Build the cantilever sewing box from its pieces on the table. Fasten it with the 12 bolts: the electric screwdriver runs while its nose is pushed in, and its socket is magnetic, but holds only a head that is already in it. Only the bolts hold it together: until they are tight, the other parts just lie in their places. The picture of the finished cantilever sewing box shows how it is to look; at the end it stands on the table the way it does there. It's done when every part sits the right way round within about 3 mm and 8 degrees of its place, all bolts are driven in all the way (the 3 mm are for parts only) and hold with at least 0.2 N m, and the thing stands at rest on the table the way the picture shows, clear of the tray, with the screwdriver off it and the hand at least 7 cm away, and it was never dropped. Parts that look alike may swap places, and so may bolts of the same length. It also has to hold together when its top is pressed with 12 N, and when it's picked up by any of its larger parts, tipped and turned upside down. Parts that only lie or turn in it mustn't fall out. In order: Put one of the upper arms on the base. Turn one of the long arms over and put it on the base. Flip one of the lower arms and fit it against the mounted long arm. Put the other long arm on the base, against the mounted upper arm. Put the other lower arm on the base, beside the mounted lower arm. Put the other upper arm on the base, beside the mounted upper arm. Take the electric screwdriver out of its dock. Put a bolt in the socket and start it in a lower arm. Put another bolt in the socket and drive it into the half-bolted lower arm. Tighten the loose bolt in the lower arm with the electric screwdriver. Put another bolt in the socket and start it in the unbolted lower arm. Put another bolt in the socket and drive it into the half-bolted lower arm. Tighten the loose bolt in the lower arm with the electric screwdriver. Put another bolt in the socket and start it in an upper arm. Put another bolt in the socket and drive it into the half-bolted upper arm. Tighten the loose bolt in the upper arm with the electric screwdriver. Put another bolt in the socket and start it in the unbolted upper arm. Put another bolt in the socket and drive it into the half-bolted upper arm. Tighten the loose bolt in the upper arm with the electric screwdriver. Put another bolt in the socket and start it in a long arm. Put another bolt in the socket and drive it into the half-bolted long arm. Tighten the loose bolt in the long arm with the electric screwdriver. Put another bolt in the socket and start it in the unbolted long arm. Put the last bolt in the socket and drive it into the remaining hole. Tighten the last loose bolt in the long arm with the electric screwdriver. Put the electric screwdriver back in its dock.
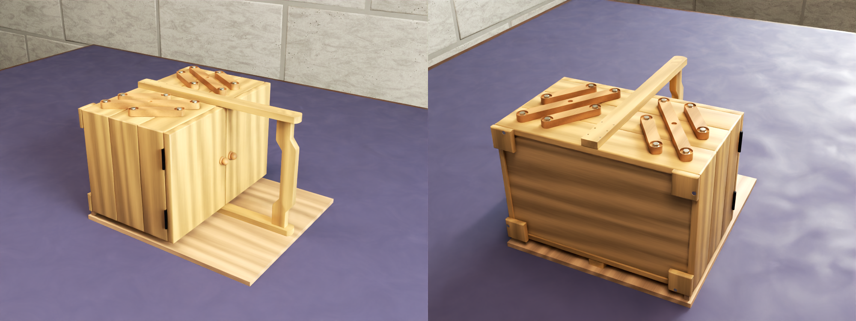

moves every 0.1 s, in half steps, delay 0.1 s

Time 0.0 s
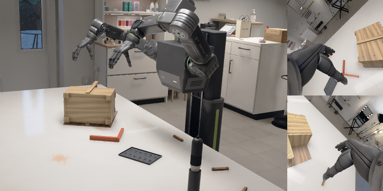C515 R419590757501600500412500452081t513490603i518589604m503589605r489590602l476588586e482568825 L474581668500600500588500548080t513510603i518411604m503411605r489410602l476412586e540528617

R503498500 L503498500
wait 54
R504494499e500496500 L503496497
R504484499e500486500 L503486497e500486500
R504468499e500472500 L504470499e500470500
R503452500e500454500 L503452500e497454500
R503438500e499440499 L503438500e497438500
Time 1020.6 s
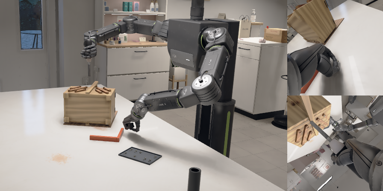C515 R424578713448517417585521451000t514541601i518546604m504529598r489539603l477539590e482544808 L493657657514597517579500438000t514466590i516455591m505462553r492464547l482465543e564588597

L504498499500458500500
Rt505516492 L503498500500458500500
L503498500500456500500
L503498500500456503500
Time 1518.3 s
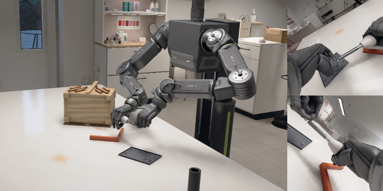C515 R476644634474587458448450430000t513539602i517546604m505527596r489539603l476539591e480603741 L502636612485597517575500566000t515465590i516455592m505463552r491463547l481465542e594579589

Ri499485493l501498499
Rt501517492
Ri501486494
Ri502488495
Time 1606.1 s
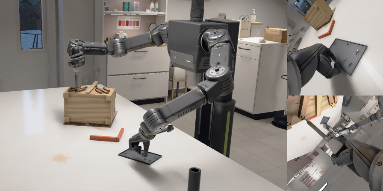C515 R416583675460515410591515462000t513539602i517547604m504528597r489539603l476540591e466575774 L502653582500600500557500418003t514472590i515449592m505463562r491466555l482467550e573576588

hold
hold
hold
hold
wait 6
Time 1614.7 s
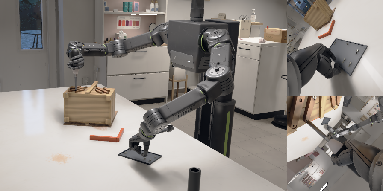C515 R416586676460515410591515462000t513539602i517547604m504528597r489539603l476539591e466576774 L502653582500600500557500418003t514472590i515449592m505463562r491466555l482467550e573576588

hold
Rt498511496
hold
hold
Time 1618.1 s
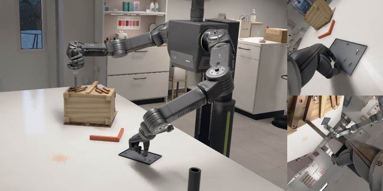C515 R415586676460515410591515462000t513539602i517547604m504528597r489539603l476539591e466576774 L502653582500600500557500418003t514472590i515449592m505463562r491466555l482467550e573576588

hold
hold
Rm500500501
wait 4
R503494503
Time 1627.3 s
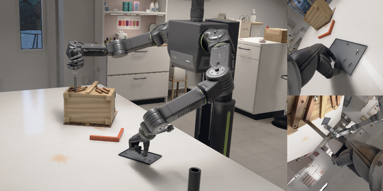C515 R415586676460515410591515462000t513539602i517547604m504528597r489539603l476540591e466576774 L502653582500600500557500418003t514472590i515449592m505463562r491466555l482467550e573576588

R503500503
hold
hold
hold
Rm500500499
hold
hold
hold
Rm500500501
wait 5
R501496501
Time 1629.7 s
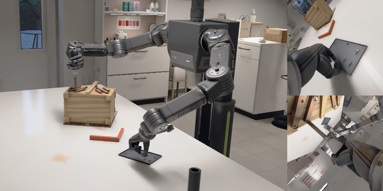C515 R415586676460515410591515462000t513539602i517547604m504528598r489539603l476540591e466577774 L502653582500600500557500418003t514472590i515449592m505463562r491466555l482467550e573576588

hold
hold
Rt497511496
hold
Rm500499499
Rt498512495
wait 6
R501496501
R501494501
hold
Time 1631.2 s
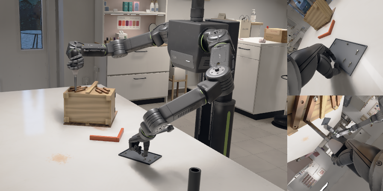C515 R415587676460515410591515462000t513539602i517547604m504528597r489539603l476539591e466576774 L502653582500600500557500418003t514472590i515449592m505463562r491466555l482467550e573576588

R501492504t497511496
R503494503
R503496503
R501500501t498512495
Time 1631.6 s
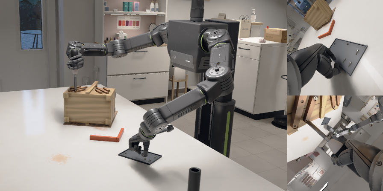C515 R415586676460515410591515462000t513539602i517547604m504528597r489539603l476540591e466576774 L502653582500600500557500418003t514472590i515449592m505463562r491466555l482467550e573576588

hold
R501502501
hold
R504500502
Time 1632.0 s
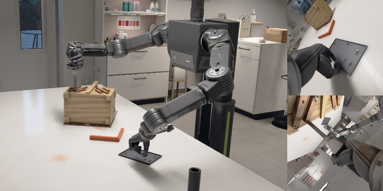C515 R415587676460515410591515462000t513539602i517547604m504528597r489539603l476540591e466577774 L502653582500600500557500418003t514472590i515449592m505463562r491466555l482467550e573576588

hold
hold
hold
Rt498511496
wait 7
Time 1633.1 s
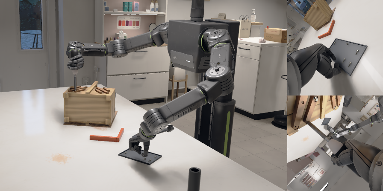C515 R415587676460516410591516462000t513539602i517547604m504528597r489539603l476540591e466576774 L502653582500600500557500418003t514472590i515449592m505463562r491466555l482467550e573576588

hold
R501496501
R501494501
R503492500
hold
R506494500
R504498502
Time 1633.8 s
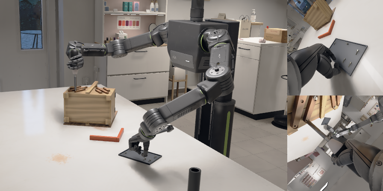C515 R415586676460515410591515462000t513539602i517547604m504528597r489539603l476540591e466576774 L502653582500600500557500418003t514472590i515449592m505463562r491466555l482467550e573576588

hold
R501500501
R501500501
R504502502t497512495
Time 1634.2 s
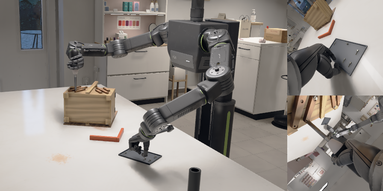C515 R415586676460515410591515462000t513539602i517547604m504528597r489539603l476540591e466577774 L502653582500600500557500418003t514472590i515449592m505463562r491466555l482467550e573576588

R504500502
hold
R501500501
hold
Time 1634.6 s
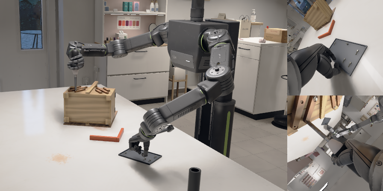C515 R415587676460516410591515462000t513539602i517547604m504528597r489539603l476540591e466577774 L502653582500600500557500418003t514472590i515449592m505463562r491466555l482467550e573576588

hold
hold
hold
hold
Rt498511496
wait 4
R501498501
R501494501m500500501
R500492500
hold
Rm500500499
R501496501
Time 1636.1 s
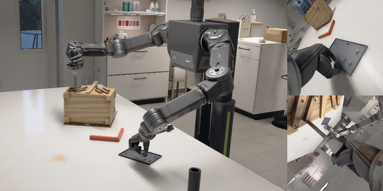C515 R415586676460515410591515462000t513539602i517547604m504528598r489539603l476540591e466576774 L502653582500600500557500418003t514472590i515449592m505463562r491466555l482467550e573576588

R501498501
R501500501
Ri500491497
R503502500
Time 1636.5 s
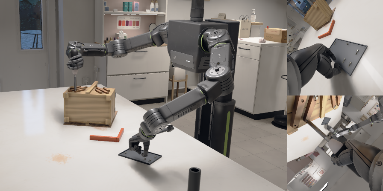C515 R415586676460515410591515462000t513539602i517547604m504528597r489539603l476540591e466576773 L502653582500600500557500418003t514472590i515449592m505463562r491466555l482467550e573576588

hold
hold
hold
R501500501
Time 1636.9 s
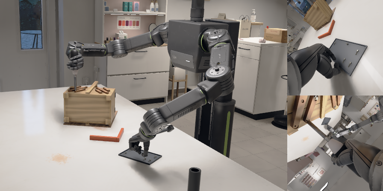C515 R415587676460515410591515462000t513539602i517547604m504528597r489539603l476540591e466576773 L502653582500600500557500418003t514472590i515449592m505463562r491466555l482467550e573576588

hold
Rm500500501
hold
hold
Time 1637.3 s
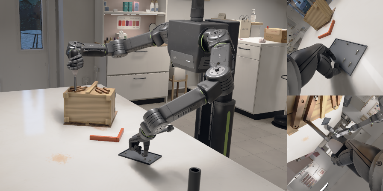C515 R415587676460516410591515462000t513539602i517547604m504528597r489539603l476540591e466576773 L502653582500600500557500418003t514472590i515449592m505463562r491466555l482467550e573576588

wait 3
Rm500500499
hold
R501498501
R501494501
Rm500500501
R500492503
hold
R501494501
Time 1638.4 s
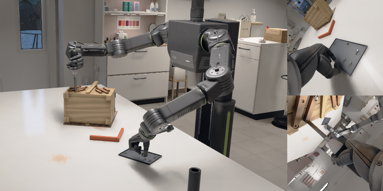C515 R414586676460515410591515462000t513539602i517547604m504528598r489539603l476540591e466576773 L502653582500600500557500418003t514472590i515449592m505463562r491466555l482467550e573576588

R501498501
hold
R501502501
hold
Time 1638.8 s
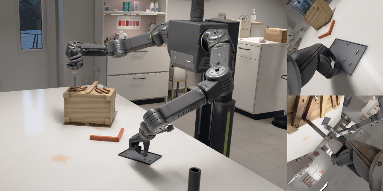C515 R414586676460515410591515462000t513539602i517547604m504528598r489539603l476540591e466576773 L502653582500600500557500418003t514472590i515449592m505463562r491466555l482467550e573576588

hold
hold
Rm500500499
hold
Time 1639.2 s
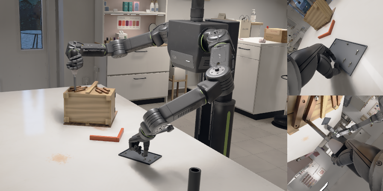C515 R414587676460515410591515462000t513539602i517547604m504528598r489539603l476540591e466576773 L502653582500600500557500418003t514472590i515449592m505463562r491466555l482467550e573576588

hold
hold
Rm500500501
hold
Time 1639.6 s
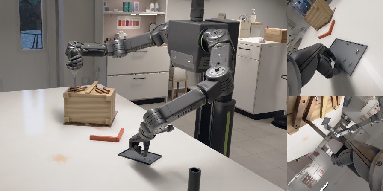C515 R414587676460515410591515462000t513539602i517547604m504528597r489539603l476540591e466576773 L502653582500600500557500418003t514472590i515449592m505463562r491466555l482467550e573576588

hold
hold
hold
hold
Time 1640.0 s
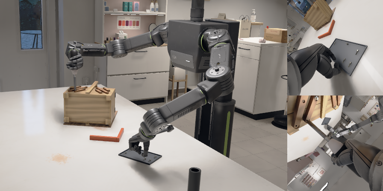C515 R414587676460515410591515462000t513539602i517547604m504528598r489539603l476540591e466576773 L502653582500600500557500418003t514472590i515449592m505463562r491466555l482467550e573576588

hold
hold
R503496500
R504494502
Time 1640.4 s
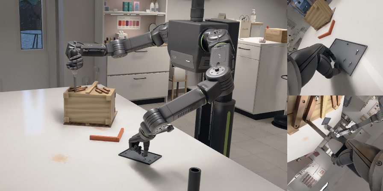C515 R414587676460515410591515462000t513539602i517547604m504528598r489539603l476540591e466576773 L502653582500600500557500418003t514472590i515449592m505463562r491466555l482467550e573576588

R506494503
hold
hold
R503498503
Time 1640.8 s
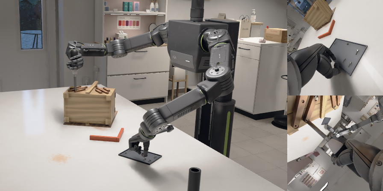C515 R415586676460515410591515462000t513539602i517547604m504528598r489539603l476540591e466576774 L502653582500600500557500418003t514472590i515449592m505463562r491466555l482467550e573576588

hold
R501500501
R504500502m500499499
R504500502
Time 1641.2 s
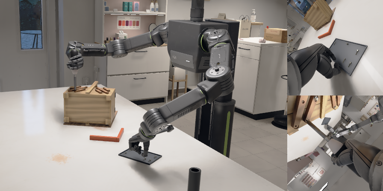C515 R415586676460515410591515462000t513539602i517547604m504528598r489539603l476540591e466577774 L502653582500600500557500418003t514472590i515449592m505463562r491466555l482467550e573576588

hold
hold
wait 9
Rm501500500
hold
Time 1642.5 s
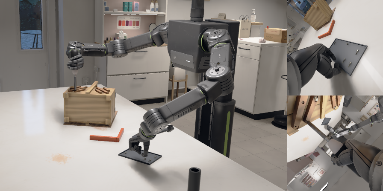C515 R415587676460515410591516462000t513539602i517547604m505528597r489539603l476540591e466576774 L502653582500600500557500418003t514472590i515449592m505463562r491466555l482467550e573576588

R501496501
R501494501m500498499
R503492503
Rl502499500
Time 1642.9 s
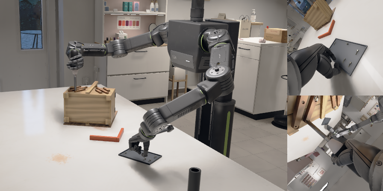C515 R415586676460515410591515462000t513539602i517547604m505528597r489539603l476540591e466576774 L502653582500600500557500418003t514472590i515449592m505463562r491466555l482467550e573576588

R504494502m500499499
R504498502
Rl502498499
R503502503
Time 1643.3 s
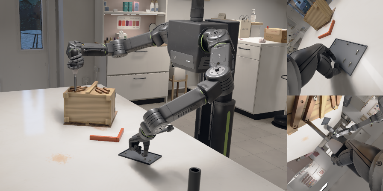C515 R415586676460515410591515462000t513539602i517547604m505528597r489539603l476540592e466576774 L502653582500600500557500418003t514472590i515449592m505463562r491466555l482467550e573576588

hold
R503502503
hold
hold
R503498500
